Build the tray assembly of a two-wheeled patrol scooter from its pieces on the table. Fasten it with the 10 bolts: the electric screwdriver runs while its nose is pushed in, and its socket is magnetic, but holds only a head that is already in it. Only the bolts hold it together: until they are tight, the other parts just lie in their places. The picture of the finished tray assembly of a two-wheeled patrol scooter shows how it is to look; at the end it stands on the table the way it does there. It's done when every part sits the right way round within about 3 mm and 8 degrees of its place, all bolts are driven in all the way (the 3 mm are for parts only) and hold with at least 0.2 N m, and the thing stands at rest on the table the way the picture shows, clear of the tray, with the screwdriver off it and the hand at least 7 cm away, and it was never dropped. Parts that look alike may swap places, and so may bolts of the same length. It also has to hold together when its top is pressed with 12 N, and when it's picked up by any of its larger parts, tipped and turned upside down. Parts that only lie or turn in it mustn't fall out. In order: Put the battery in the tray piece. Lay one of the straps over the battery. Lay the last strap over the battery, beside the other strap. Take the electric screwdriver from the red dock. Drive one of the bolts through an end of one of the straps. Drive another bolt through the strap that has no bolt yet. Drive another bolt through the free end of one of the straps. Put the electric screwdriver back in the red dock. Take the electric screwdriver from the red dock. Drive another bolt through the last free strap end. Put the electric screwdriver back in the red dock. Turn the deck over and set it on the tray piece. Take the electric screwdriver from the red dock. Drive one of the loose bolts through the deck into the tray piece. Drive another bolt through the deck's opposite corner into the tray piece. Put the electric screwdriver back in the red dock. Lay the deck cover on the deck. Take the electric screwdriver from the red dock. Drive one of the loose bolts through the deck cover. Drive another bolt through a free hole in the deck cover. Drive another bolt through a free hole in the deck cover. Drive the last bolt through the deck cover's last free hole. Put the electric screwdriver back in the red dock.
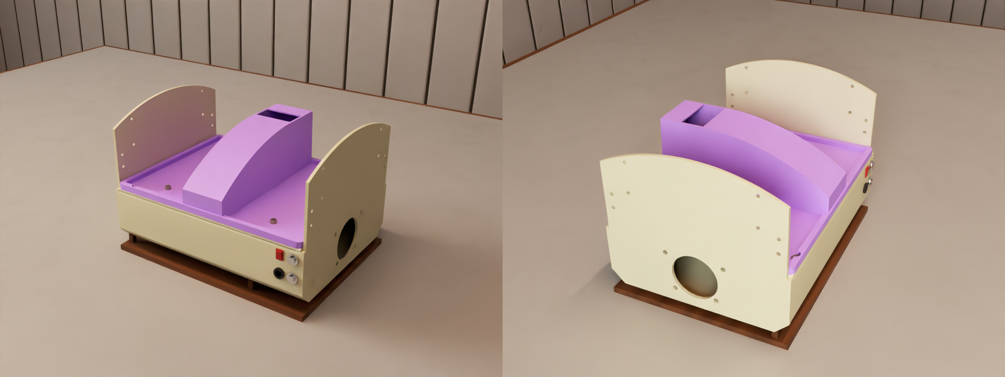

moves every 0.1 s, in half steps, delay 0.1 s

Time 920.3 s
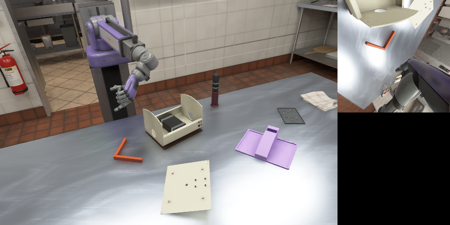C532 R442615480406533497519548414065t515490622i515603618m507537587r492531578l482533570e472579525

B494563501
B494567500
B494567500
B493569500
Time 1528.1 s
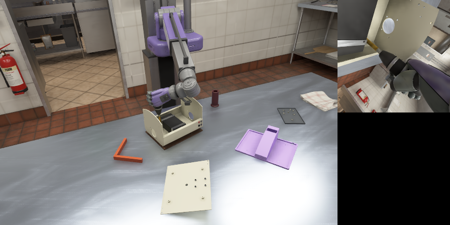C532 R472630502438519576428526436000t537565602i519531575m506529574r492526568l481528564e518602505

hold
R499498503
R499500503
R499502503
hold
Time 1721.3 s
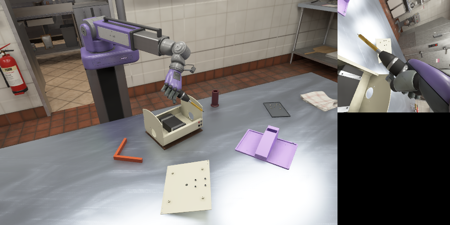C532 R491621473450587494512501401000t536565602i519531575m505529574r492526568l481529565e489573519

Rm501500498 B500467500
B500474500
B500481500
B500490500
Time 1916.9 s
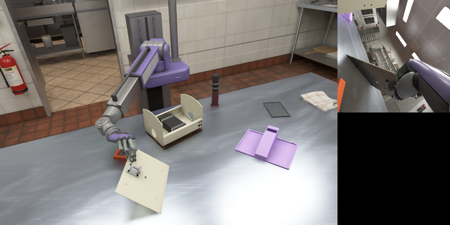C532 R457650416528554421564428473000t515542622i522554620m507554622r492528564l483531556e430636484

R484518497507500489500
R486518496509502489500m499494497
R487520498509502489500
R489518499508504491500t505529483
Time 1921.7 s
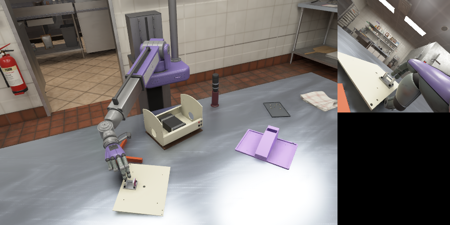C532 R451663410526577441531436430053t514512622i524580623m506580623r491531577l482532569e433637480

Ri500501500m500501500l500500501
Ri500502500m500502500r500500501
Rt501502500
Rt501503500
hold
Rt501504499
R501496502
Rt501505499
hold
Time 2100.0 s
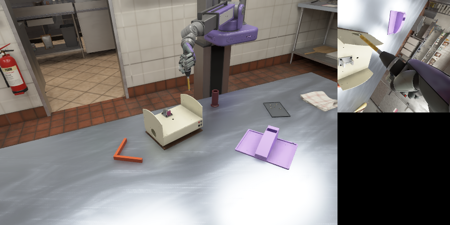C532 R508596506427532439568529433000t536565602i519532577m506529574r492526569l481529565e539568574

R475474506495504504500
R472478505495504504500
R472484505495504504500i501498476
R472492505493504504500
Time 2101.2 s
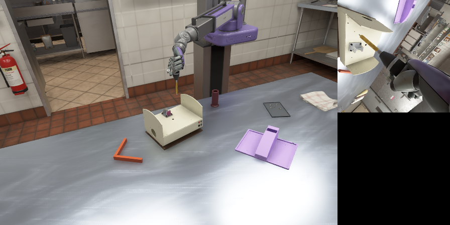C532 R494600508421521442562527426000t536565602i519532576m506529574r492526569l481529565e531576577

R499532503499500498500
R499528503
R501528502t498508495r499502482
R503526501
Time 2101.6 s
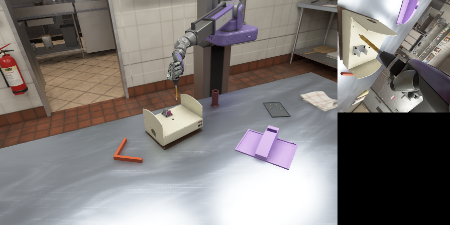C532 R494607508421521442562526426000t536565602i519532576m506529574r492526569l481529565e530582577

R503524501
R501518502
R501512502i499499476
R501506502
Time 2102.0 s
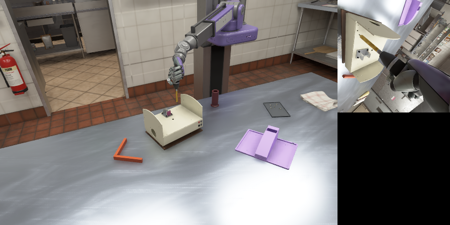C532 R494611508421521442562526426000t536565602i519532576m506529574r492526569l481529565e530586577

Rm499500497
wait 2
Ri500498476
Rl504501501
Rm501500497
hold
Rl501500500
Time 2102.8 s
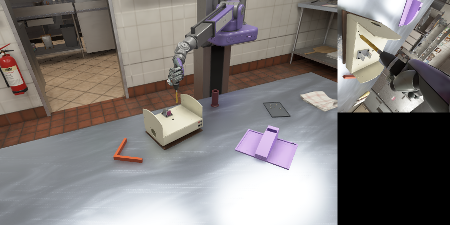C532 R494612508421521442562526426000t536565602i519532576m505529574r492526569l482529565e530586577

Ri500498476l500500499
hold
hold
Rm500500498r500503483l502501500
Ri501498476l503501500
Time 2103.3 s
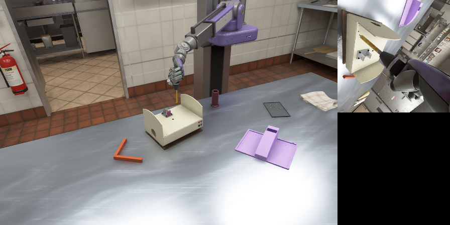C532 R494612508421521442562526426000t536565602i519532576m506529574r492526568l481529565e530586577

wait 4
Rl503501499
hold
Ri500499476
hold
Rr500503484
hold
Rl504501499
hold
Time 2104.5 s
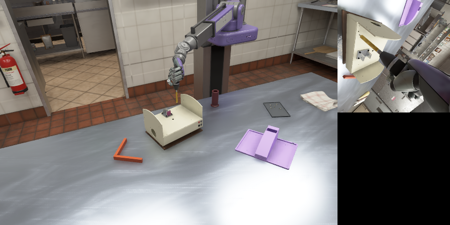C532 R494612508421521442562526426000t536565602i519532576m506529574r492526569l481529564e530586577

hold
Rt497507496
hold
hold
hold
Ri500499476l504501499
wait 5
Rr499503484l505502499
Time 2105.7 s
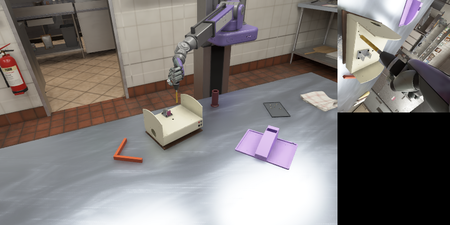C532 R494612508421521442562526426000t536565602i519532576m506529574r492526569l482529565e530586577

Rl504501499
hold
Rl504502499
hold
hold
hold
hold
hold
Rt498507495
hold
hold
hold
hold
Rt498507496
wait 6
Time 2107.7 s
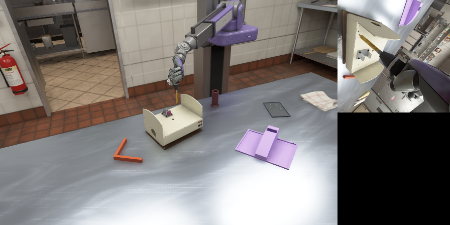C532 R494612508421521442562526426000t536565602i519532576m506529574r492526569l481529565e530586577

hold
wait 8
R503498501m500499497
R506500500l504501498
R508502497
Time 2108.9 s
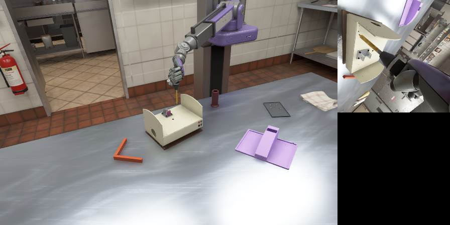C532 R494612508421521442562526426000t536565602i519532576m505529574r492526569l481529565e531586576

R508504497
R506506498
R504506501
R503506501m500500498
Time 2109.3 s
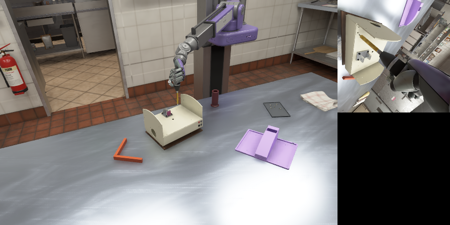C532 R495613507421521442562526426000t536565602i519532576m505528574r492526569l481529564e531588576

R503506501
R503506501
R501506502
R501506502
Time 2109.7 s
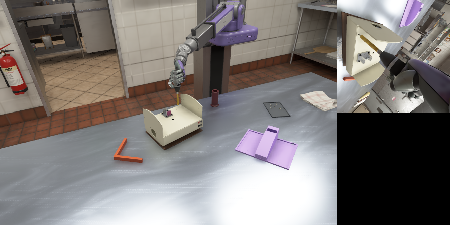C532 R495615507421521442562526426000t536565602i519532576m505529574r492526569l481529564e531589576

R501506502
R501504502t497508495l504502499
R501502502
hold
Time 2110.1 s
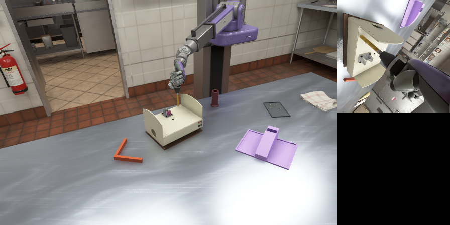C532 R495616507421521442562526426000t536565602i519532576m505529574r492526569l481529565e531590576

R501496502
hold
hold
Rm500501497
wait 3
Rl504501498
hold
Rt498508495
R503498501m501500498
R500500500
R500502500
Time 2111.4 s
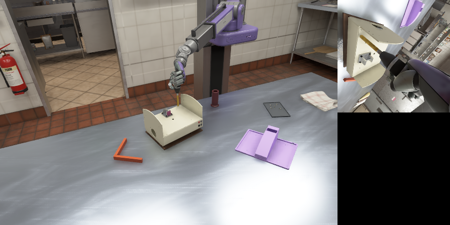C532 R495616507421521442562526426000t536565602i519532576m506529574r492526569l481529564e531590576

R500504500
R500504500m500499497
R500504500
R500504500
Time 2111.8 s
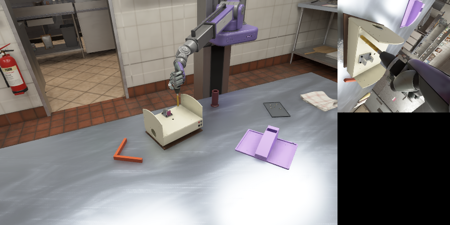C532 R495617507421522442562526426000t536565602i519532576m506529574r492526569l481529564e531590575

hold
hold
hold
Rm500500498
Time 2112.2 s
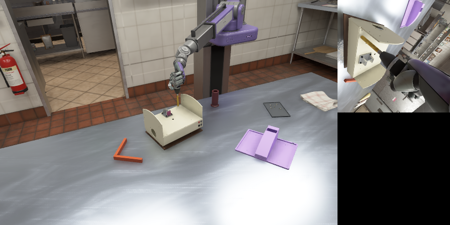C532 R495617507421522442562526426000t536565602i519532576m506529574r492526569l481529564e531590575

hold
hold
R503502501499500503500
hold
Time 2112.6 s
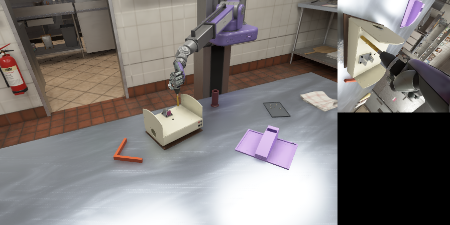C532 R495617507421522442562526426000t536565602i519532576m506529574r492526569l481529564e531590575

hold
R500502500m499500498
Rl504502498
R500502500
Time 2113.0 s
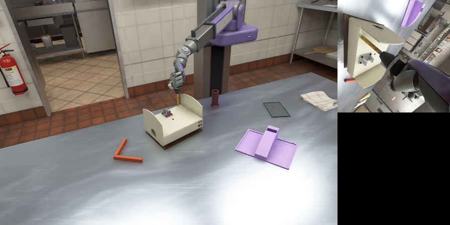C532 R495617507421522442562526426000t536565602i519532576m505529574r492526569l481529564e531591575

hold
R500504500
Rm501500497
R500502500
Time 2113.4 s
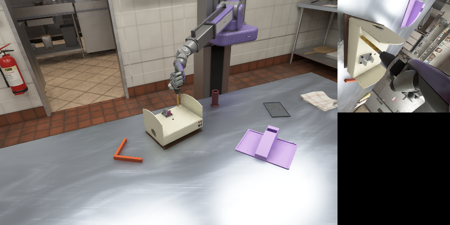C532 R495618507421522442562526426000t536565602i519532576m505529574r492526569l481529564e531591575

hold
Ri501498476
R502502499
R502504499
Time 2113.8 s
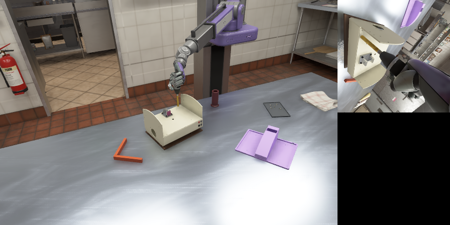C532 R495617507421522442562526426000t536565602i519532576m506529574r492526569l481529564e531591575

hold
R500502500l504501499
hold
hold
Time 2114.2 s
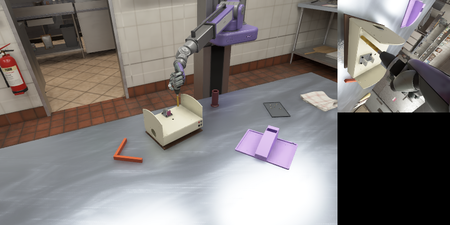C532 R495618507421522442562526426000t536565602i519531576m506529574r492526569l481529565e531591575

Rl504501498
R500504500
Ri500499476m500500498
hold
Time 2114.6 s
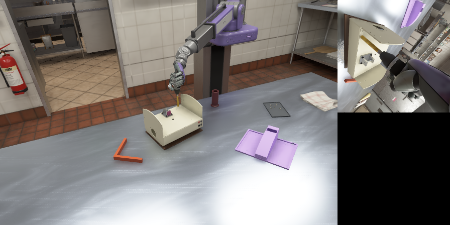C532 R495618507421522442562526426000t536565602i519532576m506529574r492526569l481529564e531591575

hold
Rr500502483
hold
hold
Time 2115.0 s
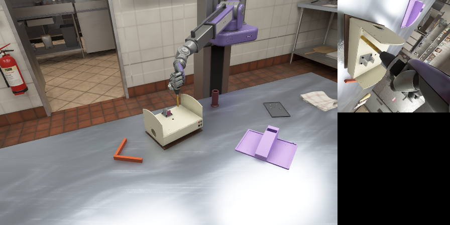C532 R495618507421522442562526426000t536565602i519532576m506529574r492526569l481529564e530591575

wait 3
R502500499
R502498499
R502494499
R502488499
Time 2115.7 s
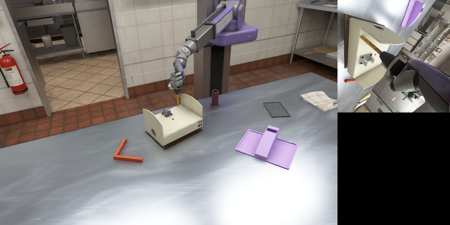C532 R495617507421522442562526426000t536565602i519532576m506529574r492526569l481529564e531591575

R502480499
R501468502m500500497l504502498
R501466502
R501472502
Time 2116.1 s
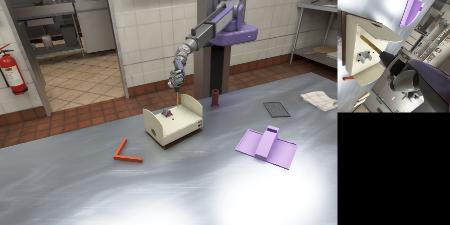C532 R495613507421521442561527426000t536565602i519532576m506529574r492526569l481529564e531587575

R501478502
R501486502
hold
Rr499503484
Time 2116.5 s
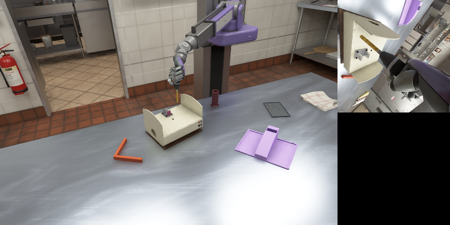C532 R495610507421520442561527426000t536565602i519532576m505529574r492526569l481529564e531585575

hold
Rl504501498
hold
hold
hold
hold
hold
Rt498509495
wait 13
Ri500499476
Rt497509494
hold
hold
hold
hold
hold
hold
hold
hold
Rm500499498
hold
Rt498508495
Rl504501499
hold
hold
Rm500500497
Rl504501498
hold
hold
hold
hold
Rt497508495
Rl504502498
hold
Rm501501498
hold
hold
hold
hold
Rm500500497
Rl504501498
Rm499500497
hold
hold
hold
hold
Rt498507495
hold
hold
Rt498507496
Rm501499498
hold
hold
hold
hold
hold
Rm500500497
hold
R503494501
R503490501
R503480501
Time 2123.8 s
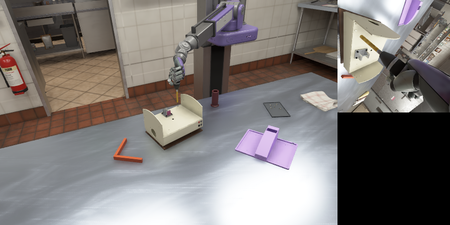C532 R495610507421520442561526426000t536565602i519532576m506529574r492526569l481529564e531585575

R501470502
R501462504
R503454503m499500498
R507450502501500497500t497508495
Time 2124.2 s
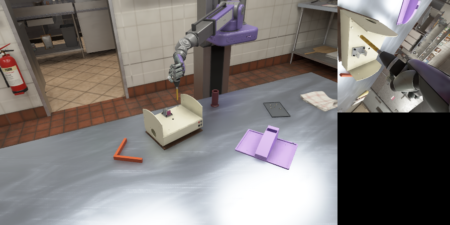C532 R495605507421520442561526426000t536565602i519532576m506529574r492526569l481529564e531579576

R508450499
R512450498503498497500
R516456497
R522462497505496496500
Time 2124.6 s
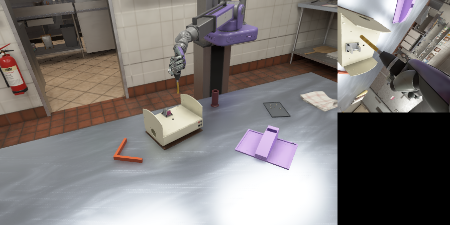C532 R497595506422522442562527427000t536565602i519532576m505529574r492526569l481529564e533571575

R530472494507496496500m501500497
R536482494509494495500
R542496492510494492500
R544504492510494492500t498508495
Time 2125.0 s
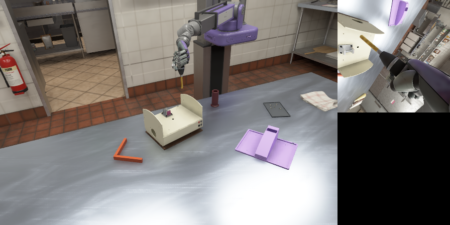C532 R503591505424527440565528430000t536565602i519532576m506529574r492526569l481529564e536565573

R543510490510494492500
R541516490510494492500m500501498
R545520491511492490500
R552524491511492490500
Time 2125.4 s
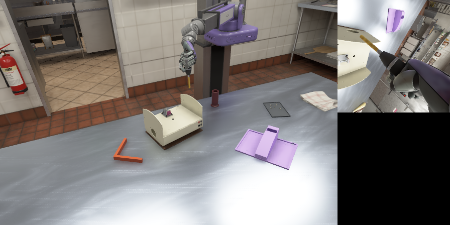C532 R511595503428535439570529434000t536565602i519532576m506529574r492526569l481529564e541565570

R561530488513490489500
R571536486517490488500
R583540484518488485500m500500497
R590544484520488485500
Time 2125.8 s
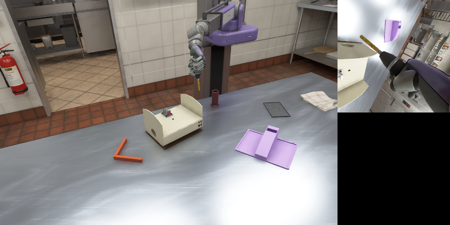C532 R524602500435545439576530442000t536565602i519532576m506529574r492526569l481529564e548567565

R594548483520486485500
R595550482520486485500
R596550484520486485500
R594550485520486485500
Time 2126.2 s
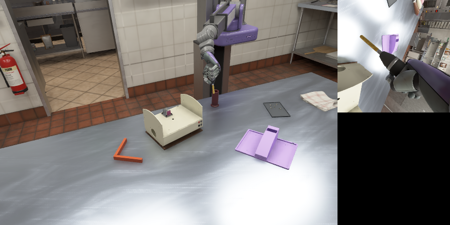C532 R544613496446559440583529453000t536565602i519532576m506529574r492526569l481529564e558571558

R595550487520486485500
R593550487520488485500m500499498
R595552487520488485500
R595552487520486485500
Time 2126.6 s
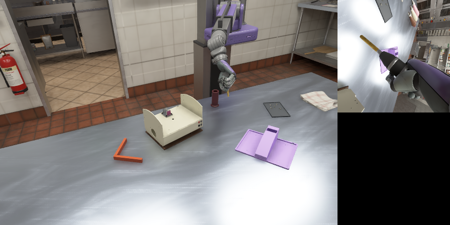C532 R563624493457571445590526464000t536565602i519532576m506529574r492526569l481529564e568577550

R594552489520486485500
R592550492518488485500
R595550493518488485500m500500497
R595550493518488485500
